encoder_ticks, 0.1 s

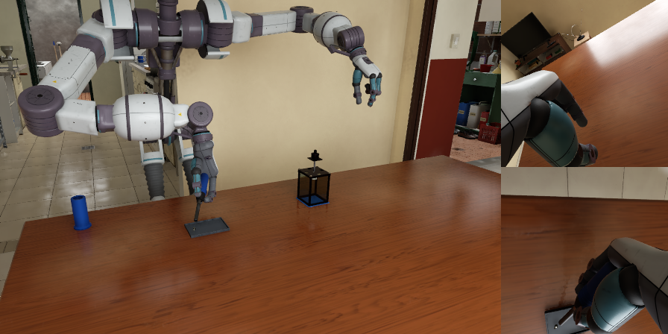R joints 77 32 -89 117 35 -84 -56, 588 -36 63, 75 -35 -56, -35 51 -78, 16, tips 21 38 153, 33 76 154, 9 74 155. L joints 90 111 -81 118 75 -44 27, 477 648 295, 0 0 -100, -98 -18 0, 19, tips 21 -31 153, 23 -85 155, 8 -54 93. Torso joints 503. Base. Camera 1620 -302 522, -87 36 -33, 39 92 0
2921,2415,1036,3378,2442,1089,1413,16,21,38,153,33,76,154,9,74,155,3073,3308,1129,3394,2906,1547,2353,19,21,-31,153,23,-85,155,8,-54,93,503,0,0,2048

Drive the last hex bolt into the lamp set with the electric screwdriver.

2918,2416,1034,3376,2442,1093,1409,2,24,59,146,31,60,148,9,68,152,3073,3308,1129,3395,2906,1548,2353,18,22,-30,153,23,-85,155,8,-55,92,503,0,0,2048
